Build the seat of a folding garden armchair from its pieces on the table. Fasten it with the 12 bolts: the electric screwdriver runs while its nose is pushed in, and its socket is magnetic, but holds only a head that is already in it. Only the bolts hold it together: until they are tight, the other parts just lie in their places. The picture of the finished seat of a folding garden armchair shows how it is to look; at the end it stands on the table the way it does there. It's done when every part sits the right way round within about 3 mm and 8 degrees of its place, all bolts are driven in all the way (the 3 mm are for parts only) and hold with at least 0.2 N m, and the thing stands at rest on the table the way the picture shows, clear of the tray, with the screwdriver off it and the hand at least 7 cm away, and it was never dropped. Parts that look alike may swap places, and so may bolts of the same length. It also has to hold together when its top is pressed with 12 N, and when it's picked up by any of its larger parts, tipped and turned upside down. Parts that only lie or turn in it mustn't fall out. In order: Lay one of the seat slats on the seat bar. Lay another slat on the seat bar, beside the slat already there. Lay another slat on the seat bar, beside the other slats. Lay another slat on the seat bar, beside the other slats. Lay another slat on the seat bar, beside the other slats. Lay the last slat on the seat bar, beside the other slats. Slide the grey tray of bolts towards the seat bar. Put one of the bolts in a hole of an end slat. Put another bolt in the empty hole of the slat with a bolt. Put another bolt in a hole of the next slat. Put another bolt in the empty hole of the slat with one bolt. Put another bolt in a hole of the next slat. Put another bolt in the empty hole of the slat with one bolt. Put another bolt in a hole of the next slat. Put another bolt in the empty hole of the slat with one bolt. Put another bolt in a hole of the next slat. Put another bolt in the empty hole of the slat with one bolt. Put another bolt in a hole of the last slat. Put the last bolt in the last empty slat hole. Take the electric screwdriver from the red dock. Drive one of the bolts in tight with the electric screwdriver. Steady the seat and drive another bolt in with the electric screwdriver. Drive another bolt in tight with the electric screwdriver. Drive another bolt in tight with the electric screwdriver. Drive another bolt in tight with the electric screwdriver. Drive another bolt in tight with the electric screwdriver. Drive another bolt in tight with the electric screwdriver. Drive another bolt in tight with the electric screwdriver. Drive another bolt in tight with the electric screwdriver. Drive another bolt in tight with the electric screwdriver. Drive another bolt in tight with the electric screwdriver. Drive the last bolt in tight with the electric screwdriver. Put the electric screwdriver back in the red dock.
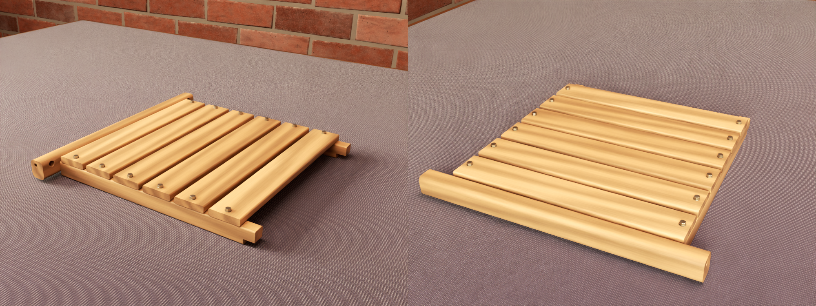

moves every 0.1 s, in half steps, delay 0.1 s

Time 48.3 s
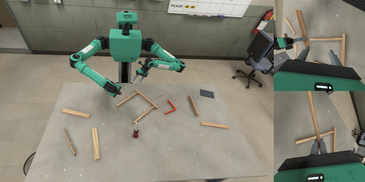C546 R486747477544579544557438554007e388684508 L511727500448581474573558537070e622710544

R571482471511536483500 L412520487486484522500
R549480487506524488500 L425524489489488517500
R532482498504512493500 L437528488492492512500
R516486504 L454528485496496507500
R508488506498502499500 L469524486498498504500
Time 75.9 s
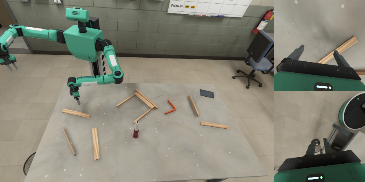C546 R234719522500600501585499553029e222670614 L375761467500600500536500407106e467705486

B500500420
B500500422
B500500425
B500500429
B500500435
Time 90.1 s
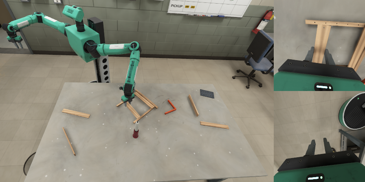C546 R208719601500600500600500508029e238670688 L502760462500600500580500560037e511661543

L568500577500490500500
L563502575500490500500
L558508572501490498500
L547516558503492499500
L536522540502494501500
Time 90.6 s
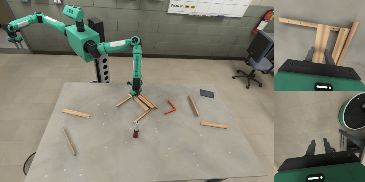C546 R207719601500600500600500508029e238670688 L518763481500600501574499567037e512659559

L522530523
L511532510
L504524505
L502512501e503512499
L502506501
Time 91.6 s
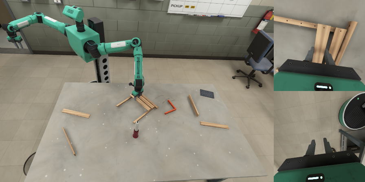C546 R207719601500600500600500508029e238670688 L521770483500600500573500568037e513663560

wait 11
L502504501
L500508500
L500510500
L500510500
L502510501
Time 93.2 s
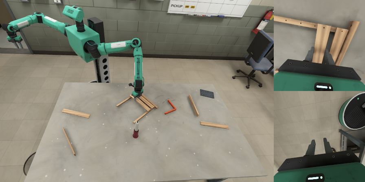C546 R207719601500600500600500508029e238670688 L521772483500600500573500568037e513664559

L501510503
L501510503
L501510503
L501510503
L501498503
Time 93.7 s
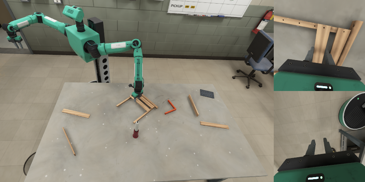C546 R207719601500600500600499508029e238670688 L521774483501600500573499568037e513665558

hold
hold
hold
hold
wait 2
L500500500500500500514
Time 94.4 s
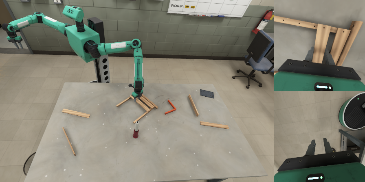C546 R207719601500600500600500508029e238670688 L521774483500600500573500568037e513665559

L500500500500500500511
hold
hold
L501496503
L502492501
L502484501
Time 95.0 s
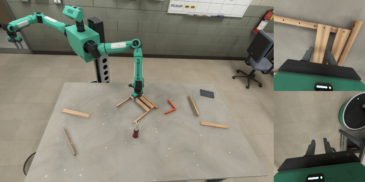C546 R207719601500600500600500508029e238670688 L521774483500600500573500568048e513665558

L501476503
L501472503500502500500
L500470500500510500500
L503474495500522500500
L503482490500538500500
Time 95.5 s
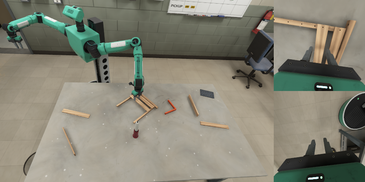C546 R207719601500600500600500508029e238670688 L521767483501600500579499562048e512662560

L503490486499550502500
L505496482499562502500
L504500479500568500522
L504500479501570498500
L504500479500568500500
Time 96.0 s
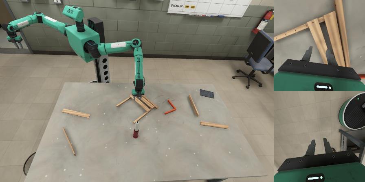C546 R207719601500600500600500508029e238670688 L522766477500600501600500503070e513666558

L504500479500568500500
L504500479500570500500e504524488
L503500481500570500500
L503498481500566500500
L502498483500558500500
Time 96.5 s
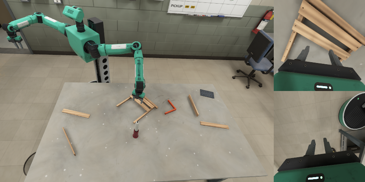C546 R207719601500600500600500508029e238671688 L522766471500600501582501443070e514671555

L502500487498546499500
L502500492498532499500
L502498496500518500500
hold
hold
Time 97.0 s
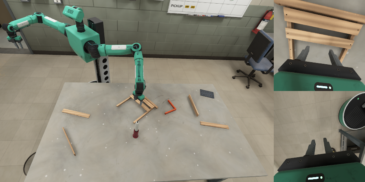C546 R208719601500600500600500508029e238671688 L523766469500600501569500427070e514673553

hold
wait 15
L501500503500502500536
L501508503
L501516503
L501524503497500501500
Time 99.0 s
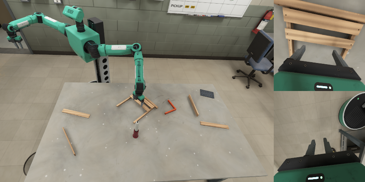C546 R207719601500600500600500508029e238671688 L523768469500600501568500427106e514674553

L501530503
L501528503
L501522503
L504512505
L507504508
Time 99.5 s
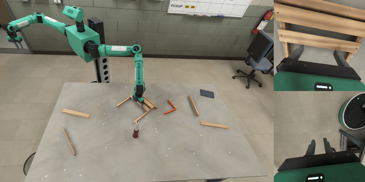C546 R207719601500600500600500508029e238671688 L523775470500600500568500427106e514677552

L509498509
L509498509
L509498509
L509500509
L509500509
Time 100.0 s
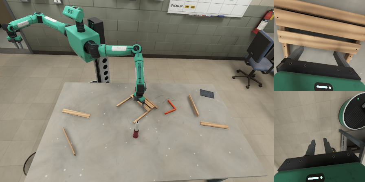C546 R207719601500600500600500508029e238671688 L525775472500600500568500427106e515677554

L507500508
hold
L503498504
L504498502
hold
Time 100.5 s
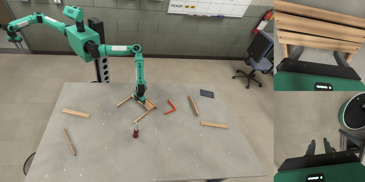C546 R207719601500600500600500508029e238671688 L526775472500600500568500427106e515677554

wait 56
L499496502
L499488502
L498478499
L496468498
L488464494502498501500
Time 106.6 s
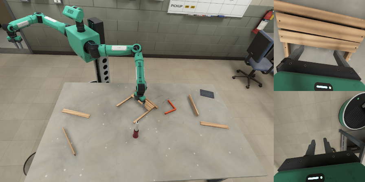C546 R208719601500600500600500508029e238671688 L526771472500600500568500427106e514675555

L476462486502494501500
L456468476504488505500
L438474468505482507500e498496470
L422482460507476508500
L414488454507472508460
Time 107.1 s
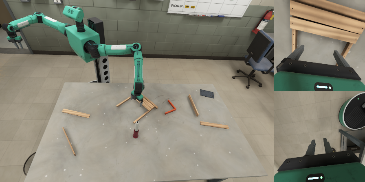C546 R207719601500600500600500508029e238670688 L515763466496600503576505435106e514672548

L408490451506472510460
L407490453505472512460
L406490455505472512460
L406492455505472512474
L406494452505472512500e487520446
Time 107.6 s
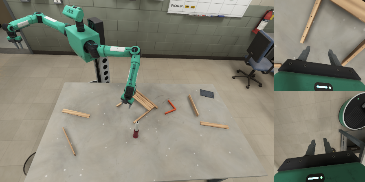C546 R208719601500600500600500508029e238670688 L487761451485599507590517460040e511673533

L406496452503472513500
L406496452503470513500
L406496452503470513500
L406496450503472513500
L408498451500472513500
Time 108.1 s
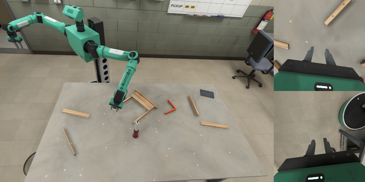C546 R208719601500600500600500508029e238670688 L464761439474596505595527484040e506677518

L408498451500472513500
L406494450500472513500e475522452
L407494448498472513500
L410496448496472512500
L410498448498472513500
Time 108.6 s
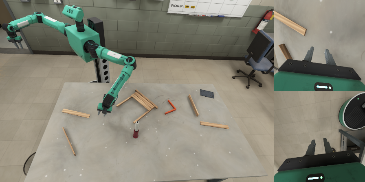C546 R208719601500600500600500508029e238670688 L438760424463593496592538509040e498682505

L408494447498470513500
L407496448495470513500
L409498449494472512500
L410496448495472511500
L410496448495470511500
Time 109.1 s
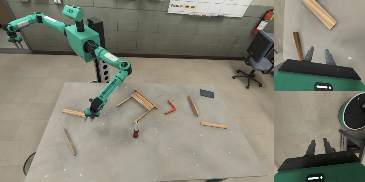C546 R208719601500600500600500508029e238670689 L413760410455588483582548532040e488685491

L417500451493472510500
L426504456493476510500
L445512467494482508500
L463518476495486504500
L480518486496492503500
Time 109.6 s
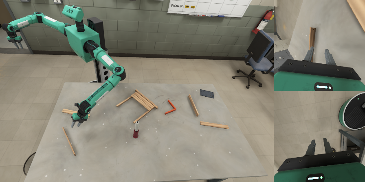C546 R207719601500600500600500508029e238670689 L393763397454583468568556547040e477689482

L491514495
L499508502
hold
hold
hold
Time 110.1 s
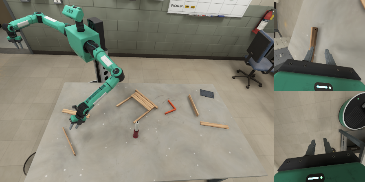C546 R208719601500600500600500508029e238670689 L392765396454582467567557547040e476690481

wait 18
L496498498502498496500
L492500494507498490500
L484502483514500482500
L480502477517500475500
L473502473523498469500
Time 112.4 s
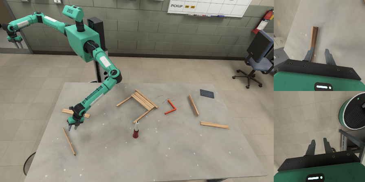C546 R208719601500600500600500508029e238670689 L389766393464590474573544552040e468692475

L471502469525498463500e386510442
L469502468526500462500
L470502471523500464500
L477508479519498472500
L485512486514498478500
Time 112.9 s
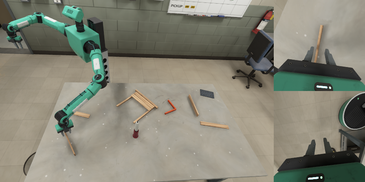C546 R207719601500600500600500508029e238670689 L381768384496600497581505559040e437695463

L494518495507500486500
L500524500503500495500
L504526502
L502522501500500500500
L501514503
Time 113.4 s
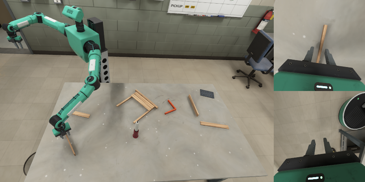C546 R208719601500600500600500508029e238670689 L380774384500600500581500559040e428698462

L501508503500500500460
hold
hold
hold
hold
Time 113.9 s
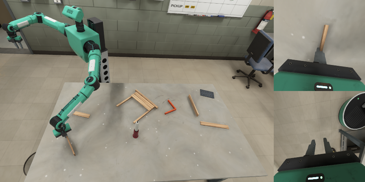C546 R207719601500600500600500508029e238670689 L380775384500600500581500559000e428699462

hold
hold
hold
hold
hold
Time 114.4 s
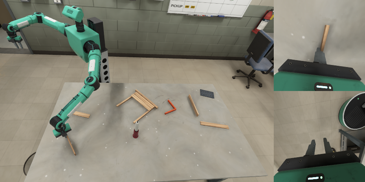C546 R207719601500600500600500508029e238670689 L380775384500600500581500559000e428699462

hold
hold
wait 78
L503498504500500500540
L507496508500500500540
L514494512500502500540
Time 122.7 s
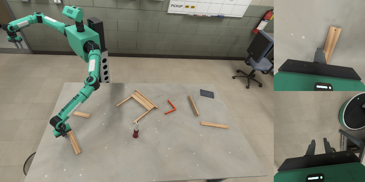C546 R207719601500600500600500508029e238670689 L381775384500600500581499559010e429699462

L521492515500504500539
L524492519
L523492521500502500500
L520492517500502500500
L516494513500502500500
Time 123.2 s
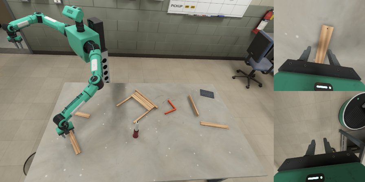C546 R208719601500600500600500508029e238670689 L386774388501600500582499557060e438697463

hold
L504498505
hold
hold
hold
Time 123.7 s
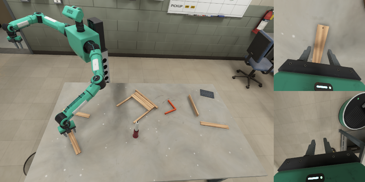C546 R207719601500600500600500508029e238670689 L388774389501600500583499556060e440697464

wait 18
L500498500
L500504500
L500508500
L501508498499502502500
L499506497
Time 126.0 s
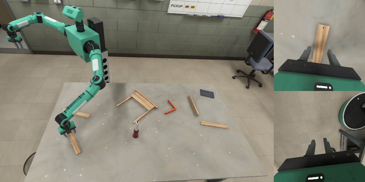C546 R207719601500600500600500508029e238670689 L387775389500600500583500556060e439698464

L500506500
L501508503
L501508503
L499508502
L501506503
